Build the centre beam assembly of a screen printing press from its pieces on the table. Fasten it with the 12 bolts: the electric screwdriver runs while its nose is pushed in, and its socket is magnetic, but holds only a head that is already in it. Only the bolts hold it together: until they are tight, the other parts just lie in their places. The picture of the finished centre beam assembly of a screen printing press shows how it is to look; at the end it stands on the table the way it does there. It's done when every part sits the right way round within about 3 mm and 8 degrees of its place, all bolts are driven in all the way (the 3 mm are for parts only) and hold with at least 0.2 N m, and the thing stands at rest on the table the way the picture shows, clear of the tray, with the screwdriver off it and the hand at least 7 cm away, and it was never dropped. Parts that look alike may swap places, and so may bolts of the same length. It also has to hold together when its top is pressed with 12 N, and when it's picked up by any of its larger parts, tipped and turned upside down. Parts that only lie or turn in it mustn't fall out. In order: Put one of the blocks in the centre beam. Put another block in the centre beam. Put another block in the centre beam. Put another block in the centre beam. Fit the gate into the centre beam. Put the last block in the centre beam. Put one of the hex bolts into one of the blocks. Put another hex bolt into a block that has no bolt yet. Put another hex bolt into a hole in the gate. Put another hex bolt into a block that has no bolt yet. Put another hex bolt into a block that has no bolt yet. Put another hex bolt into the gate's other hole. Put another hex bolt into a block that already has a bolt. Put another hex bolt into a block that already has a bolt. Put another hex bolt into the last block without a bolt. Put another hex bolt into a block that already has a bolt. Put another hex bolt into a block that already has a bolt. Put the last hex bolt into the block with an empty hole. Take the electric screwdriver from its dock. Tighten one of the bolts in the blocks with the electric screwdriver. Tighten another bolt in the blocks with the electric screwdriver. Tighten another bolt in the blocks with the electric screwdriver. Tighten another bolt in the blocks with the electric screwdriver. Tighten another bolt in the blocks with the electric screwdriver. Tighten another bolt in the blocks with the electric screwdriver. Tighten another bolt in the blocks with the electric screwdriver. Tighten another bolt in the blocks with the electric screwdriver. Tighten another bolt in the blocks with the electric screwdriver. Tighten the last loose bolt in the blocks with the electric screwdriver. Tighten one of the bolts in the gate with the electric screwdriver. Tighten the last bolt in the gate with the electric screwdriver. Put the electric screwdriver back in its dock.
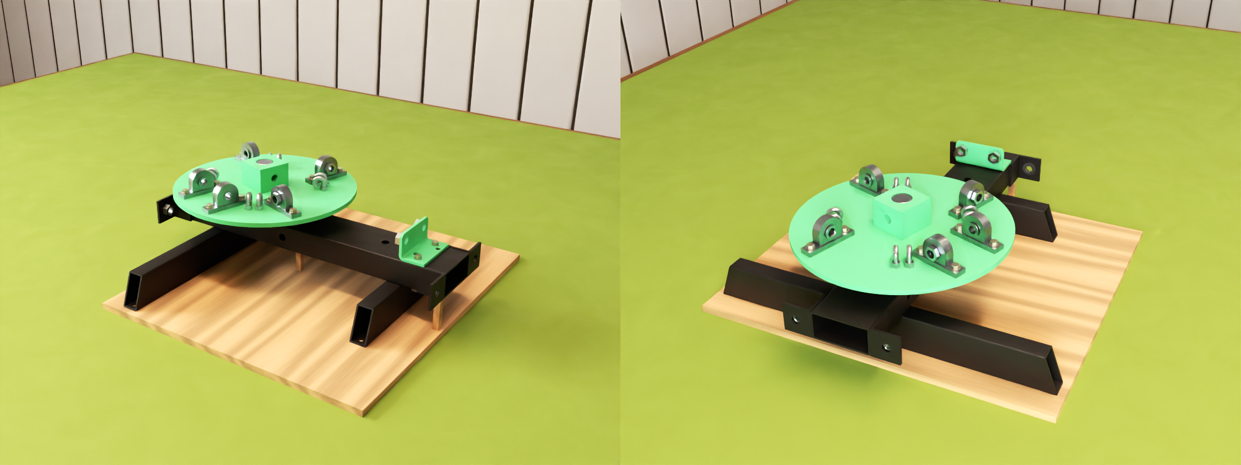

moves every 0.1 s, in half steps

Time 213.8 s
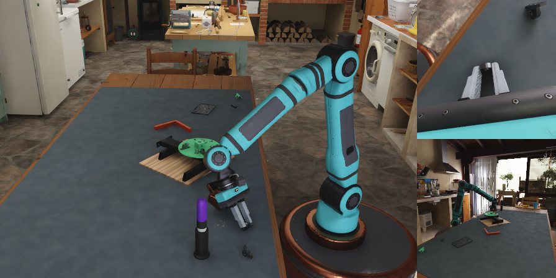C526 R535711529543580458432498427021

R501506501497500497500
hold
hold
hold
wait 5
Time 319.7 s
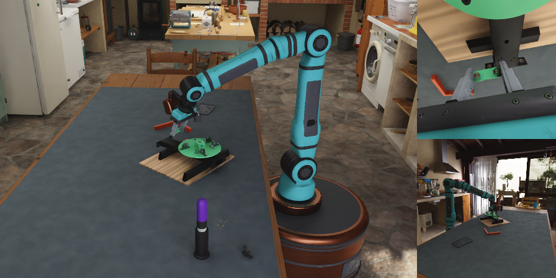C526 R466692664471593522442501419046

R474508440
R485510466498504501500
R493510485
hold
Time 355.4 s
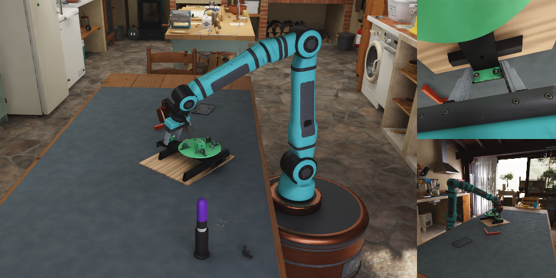C526 R461698657473593523438501422052

R504460499500500500503
R508434494
R513416484500498500492
R524418460499480498500
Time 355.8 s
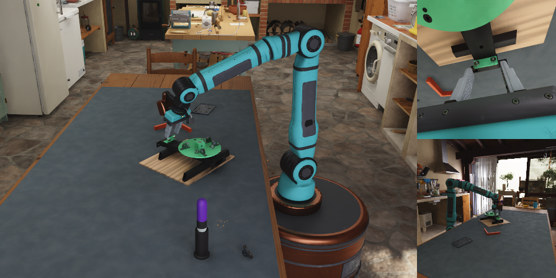C526 R462688656472593523439501421046

R538434429498456497488
R549452403496434495500
R554468386497422495493
R556478378497420495500
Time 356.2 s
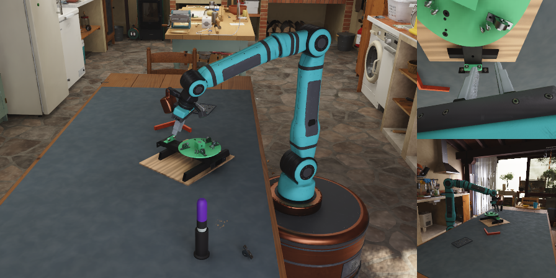C526 R470680640469594511470501405030

R557484375496420495497
R558488373497422495500
R558492372497424492500
R558496374498426494500
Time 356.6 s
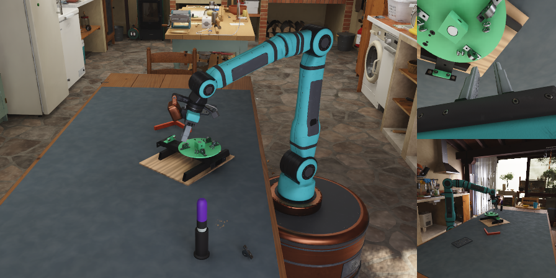C526 R479678619470595497513501401027

R557498374498428494500
R559500374499428494500
R559500371502430494500
R557502372502430494500
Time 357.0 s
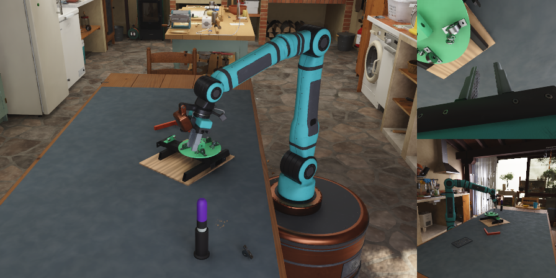C526 R488678599476596488550502414027

R559504373501430494500
R560506374502430494500
R560508376502432494500
R560510375503432494500
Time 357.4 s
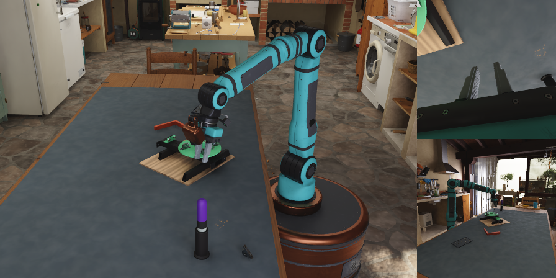C526 R497680578484597482579502439027

R560510373503432495500
R560510373502432496500
R562510373503432496500
R561514377503430497500
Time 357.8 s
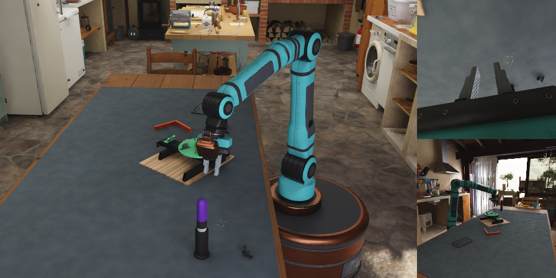C526 R507681557493598480596501473027

R559516375503430497500
R559520374505430497500
R559520372506430497500
R559522374506428500500
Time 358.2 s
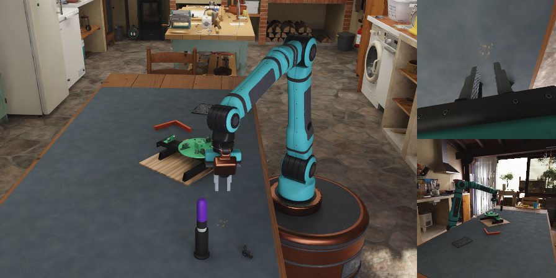C526 R516685537502599483599500513027

R557524376504428500500
R556526380504428501500
R553528380504426501500
R553532383504424501500
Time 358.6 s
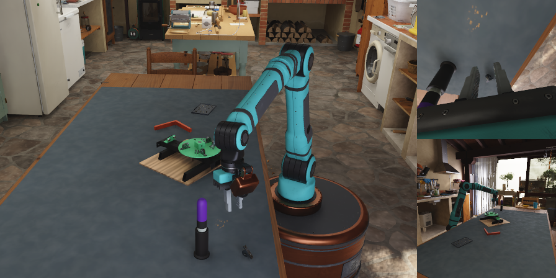C526 R525689517507599488586501552027

R550536384504422502500
R548542393503428502500
R544546406503436503500
R534548432503456503500
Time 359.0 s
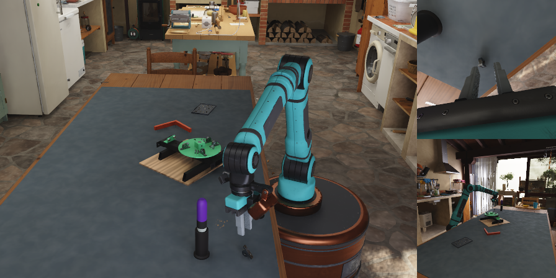C526 R532696499509599493559500581027

R522546457501476502500
R512532479
hold
R503506498
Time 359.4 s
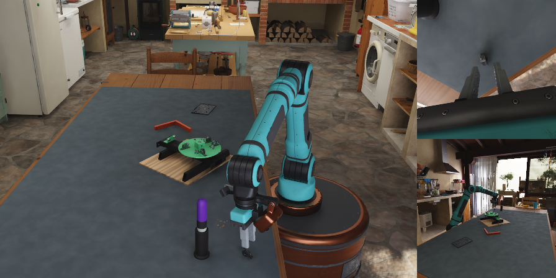C526 R534702495509599495553500585027

hold
R501498502
hold
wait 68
R501498502501500502496
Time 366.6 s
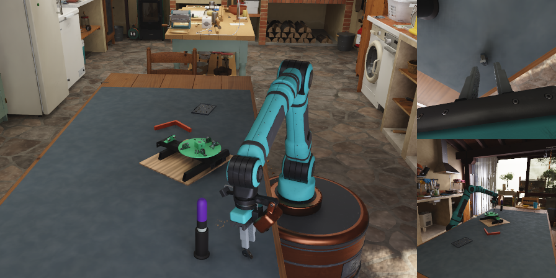C526 R534702495509599495553500585027

R498506501505500508500
R497516502510500515500
R498522501510500515500
R500522500
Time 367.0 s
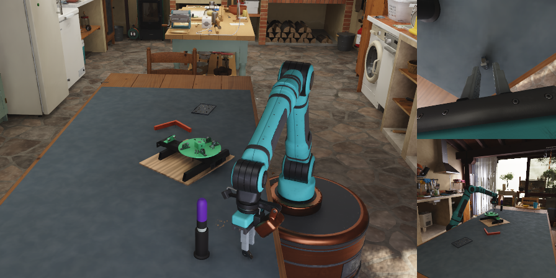C526 R534705495502600499553500585023

R502524499
R502528499
R503528501
R503526501
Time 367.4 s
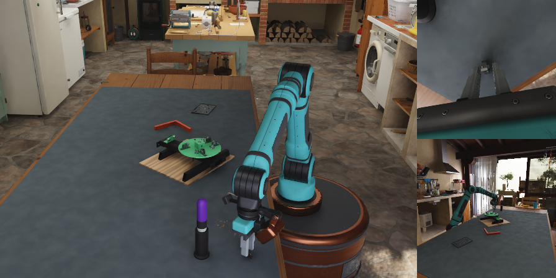C526 R534710495501600500553500585023

R501516502
R501510502
hold
hold
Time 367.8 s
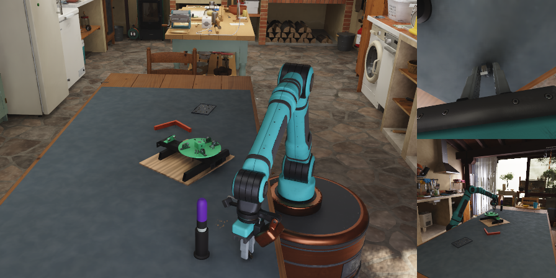C526 R534712495501600500553500585023

hold
R503496501500500500483
hold
hold
R501498502
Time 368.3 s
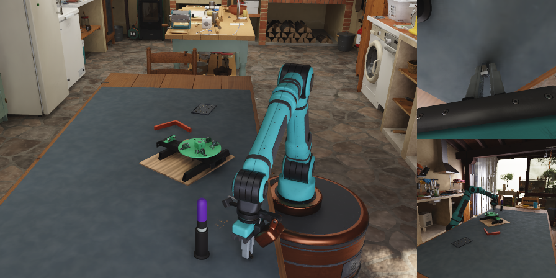C526 R534712495501600500553499585012

hold
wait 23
R501496502498502501500
R501490502498506501500
R501486502500512500500
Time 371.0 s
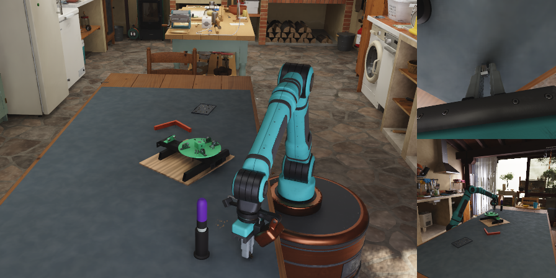C526 R534712495501600499555500584012

R503486501500520500500
R502490499500530500500
R502494499500538500500
R500496500500542500500
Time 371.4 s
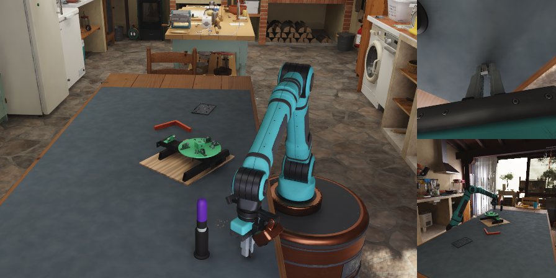C526 R534710495501600499568499573012

R501500502500544500500
R501500501500544500500
R501502501500540500500
R502502501500534500500
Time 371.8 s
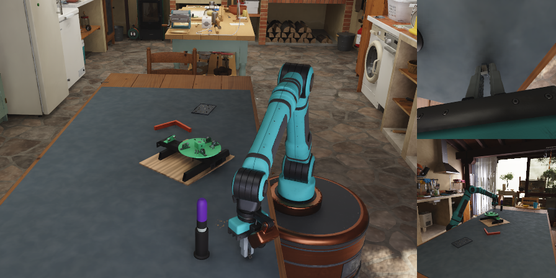C526 R534711495502600499584499555012

R502506501500524500500
R502506501500516500500
R502504501
hold
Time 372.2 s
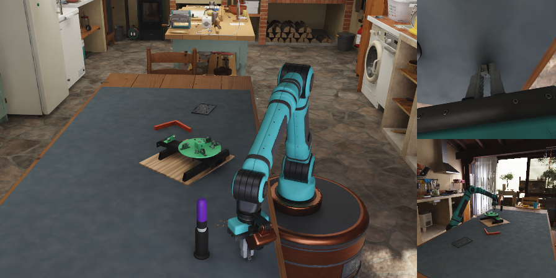C526 R533712495502600499588499547012

hold
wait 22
R502498501500500500515
R504498502500500500511
hold
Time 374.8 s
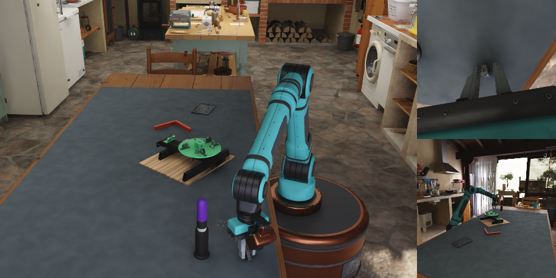C526 R534712495502600499588499547023

hold
hold
hold
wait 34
R502488501
